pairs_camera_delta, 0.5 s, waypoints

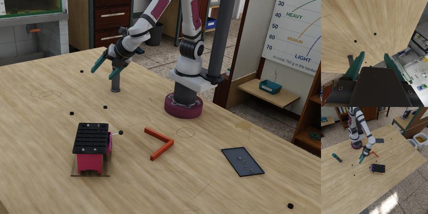R -209 -123 1150, -59 43 68, -81 -30 -51, 60. Camera 699, 9 -87 -49

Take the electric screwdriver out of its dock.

position x=+6 y=-86 z=+117 rotation rx=-25.5 ry=+20.0 rz=+1.7
